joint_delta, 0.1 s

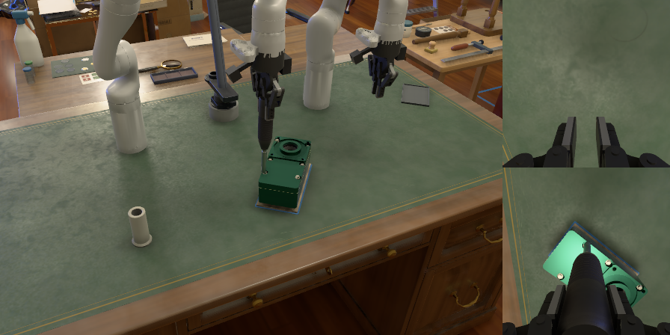R joints 24 25 -17 81 8 75 48, 445 -58 277, 1 -1 -100, -100 0 -1, 35. L joints -38 13 -47 114 11 58 84, 385 318 221, 0 0 -100, -99 16 0, 17. Camera 1319 -482 829, -73 32 -60, 40 91 0

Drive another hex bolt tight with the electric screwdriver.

R498503500510500486500490
